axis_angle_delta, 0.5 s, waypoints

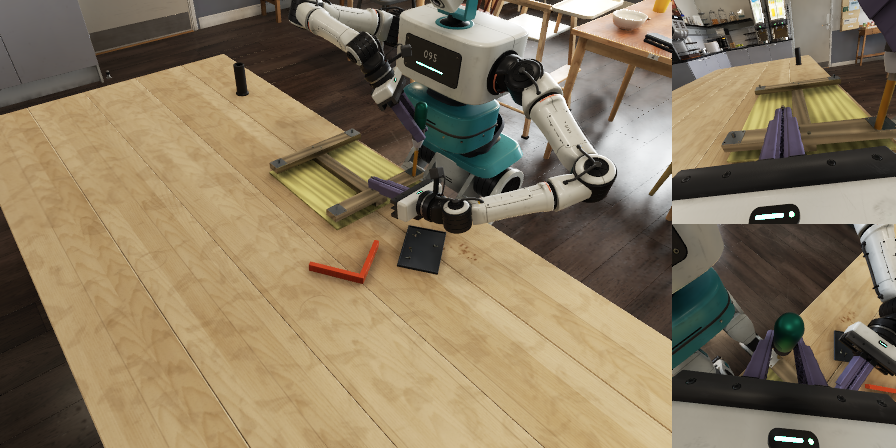R 285 120 179, -37 51 -78, 80 59 1, 32. L 439 125 89, 7 -98 -18, -100 -7 -1, 2. Base. Camera 1138 889 839, -46 -61 -65, -80 60 -1

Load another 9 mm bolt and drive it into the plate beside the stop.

right position: -0.2 0.1 0.8; rotation: -0.26 0.11 0.96 2.2; gripper: 0.0
left position: 0.0 0.0 0.0; gripper: 0.0
base: 0.0 0.0 0.0
